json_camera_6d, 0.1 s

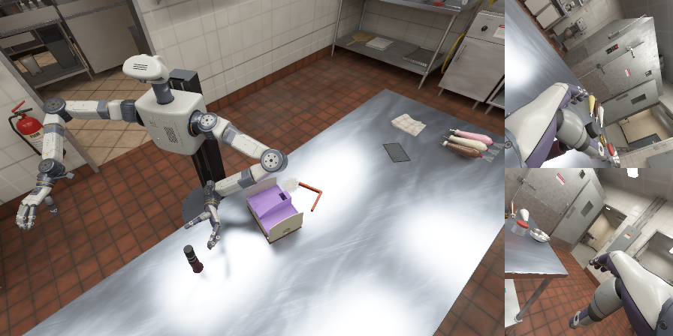R -872 216 1016, 1 97 24, -11 24 -97, 96, tips 15 -12 123, 21 106 124, 4 106 125, -13 107 121, -28 104 102. L -207 257 939, -58 56 -59, -81 -45 37, 96, tips 15 13 123, 21 -106 124, 4 -106 125, -13 -106 122, -27 -101 104. Base. Camera 1075, -7 -66 -75
{"right": {"position": [-0.872, 0.216, 1.016], "rotation": [0.994, 0.019, -0.106, -0.107, 0.239, -0.965], "gripper": 0.096, "thumb": [0.015, -0.012, 0.123], "index": [0.021, 0.106, 0.124], "middle": [0.004, 0.106, 0.125], "ring": [-0.013, 0.107, 0.121], "little": [-0.028, 0.104, 0.102]}, "left": {"position": [-0.207, 0.257, 0.939], "rotation": [0.063, -0.698, -0.714, -0.811, -0.453, 0.371], "gripper": 0.096, "thumb": [0.015, 0.013, 0.123], "index": [0.021, -0.106, 0.124], "middle": [0.004, -0.106, 0.125], "ring": [-0.013, -0.106, 0.122], "little": [-0.027, -0.101, 0.104]}, "base": [0.000, 0.000, 0.000]}

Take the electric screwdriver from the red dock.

{"right": {"position": [-0.872, 0.216, 1.016], "rotation": [0.994, 0.018, -0.106, -0.107, 0.239, -0.965], "gripper": 0.096, "thumb": [0.015, -0.012, 0.123], "index": [0.021, 0.106, 0.124], "middle": [0.004, 0.106, 0.125], "ring": [-0.012, 0.106, 0.122], "little": [-0.028, 0.103, 0.103]}, "left": {"position": [-0.211, 0.279, 0.956], "rotation": [-0.007, -0.703, -0.712, -0.810, -0.414, 0.416], "gripper": 0.096, "thumb": [0.015, 0.013, 0.123], "index": [0.021, -0.106, 0.124], "middle": [0.004, -0.106, 0.125], "ring": [-0.013, -0.106, 0.121], "little": [-0.028, -0.104, 0.102]}, "base": [0.000, 0.000, 0.000]}
